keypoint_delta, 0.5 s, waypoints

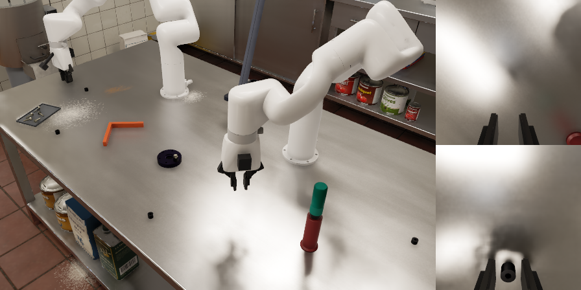R -696 833 1682, 0 100 0, -77 0 63, 29. L 63 731 838, 0 100 0, 99 0 12, 24. Camera 861, 0 59 81, 100 0 0

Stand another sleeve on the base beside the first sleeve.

R500500500484501513516501487 L500500501499501500499500500
